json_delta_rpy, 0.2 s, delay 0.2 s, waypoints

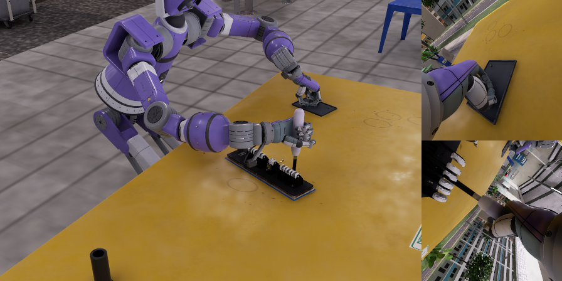R 780 -240 167, 98 17 -5, -17 98 -7, 0, tips 35 65 102, 20 40 65, 5 40 65, -10 38 58. L 529 281 -2, 0 -1 -100, -87 -50 0, 0, tips 18 -41 106, 19 -53 107, 7 -45 63, -11 -43 56. Base. Camera 1275 -1522 905, -49 73 -48, 84 54 -3

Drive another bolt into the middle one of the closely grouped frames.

{"right": {"position": {"x": 1.3, "y": 0.4, "z": -10.0}, "rotation": {"roll": 0.0, "pitch": 0.2, "yaw": 0.3}, "thumb": {"thumb_x": -0.3, "thumb_y": 0.6, "thumb_z": -0.4}, "index": {"index_x": 0.9, "index_y": 6.1, "index_z": -7.0}, "middle": {"middle_x": 1.0, "middle_y": 8.0, "middle_z": -5.0}, "ring": {"ring_x": -0.1, "ring_y": 6.0, "ring_z": -4.2}}, "left": {"position": {"x": -0.3, "y": -0.7, "z": -1.3}, "rotation": {"roll": 0.0, "pitch": 0.1, "yaw": 0.0}, "thumb": {"thumb_x": 0.2, "thumb_y": -3.7, "thumb_z": -1.4}, "index": {"index_x": 0.6, "index_y": 4.2, "index_z": -2.1}, "middle": {"middle_x": 0.0, "middle_y": 0.8, "middle_z": 1.1}, "ring": {"ring_x": 0.0, "ring_y": 0.4, "ring_z": 0.3}}, "base": {"forward": 0.0, "left": 0.1, "turn_left": 0.0}}
